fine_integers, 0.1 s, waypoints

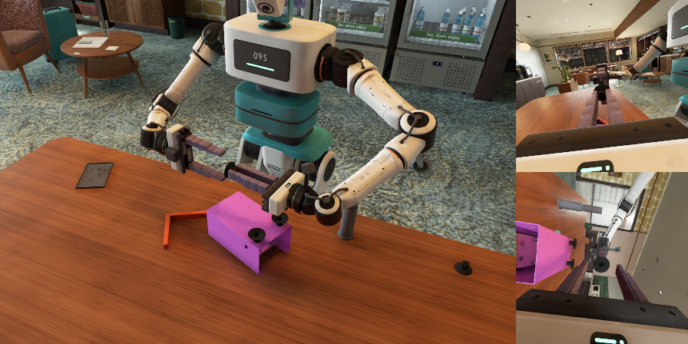R 468 86 240, 0 100 1, 0 -1 100, 68. L 472 142 239, 0 -100 0, -100 0 0, 19. Base. Camera 1130 641 837, -68 -45 -59, -55 83 0
46815,8646,23975,37,22132,22284,6801,47220,14158,23888,12115,-12109,12136,1858,0,0,0

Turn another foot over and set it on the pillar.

46939,8919,23975,130,22145,22224,6801,47206,14183,23871,12162,-12185,12080,1306,-1,1,-5
